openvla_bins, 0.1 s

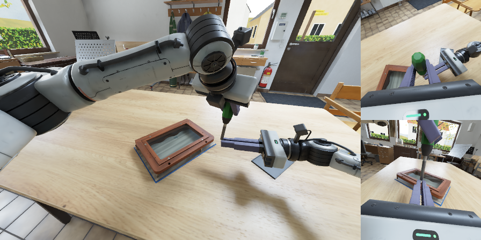R 161 81 468, -93 -5 38, 35 -51 78, 5. L 158 -35 409, 45 29 84, 77 35 -53, 30. Base. Camera 439, 0 -84 -55

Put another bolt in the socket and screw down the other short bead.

128 128 128 128 128 128 22 128 128 128 128 128 128 0 128 128 128
